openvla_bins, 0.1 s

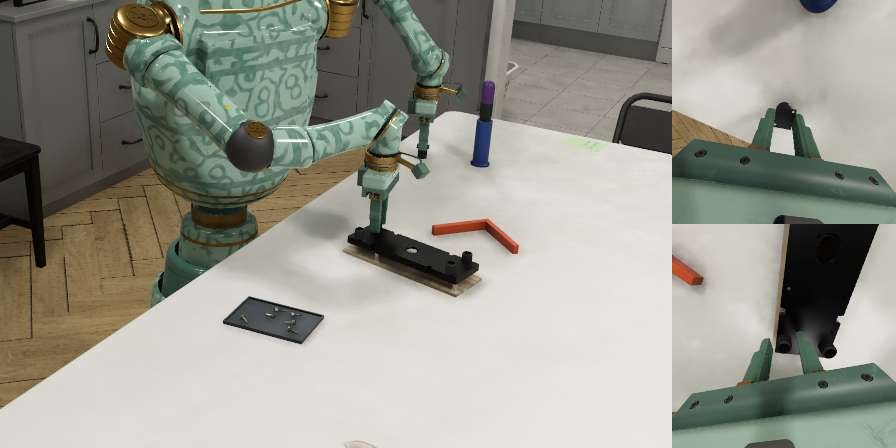R 84 -4 1918, -5 90 42, -31 39 -87, 34. L 219 -203 2388, -5 91 42, -17 41 -90, 25. Base. Camera 851, 5 -91 -42

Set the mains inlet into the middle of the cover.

128 124 126 128 128 128 79 128 124 126 128 128 128 0 128 128 128
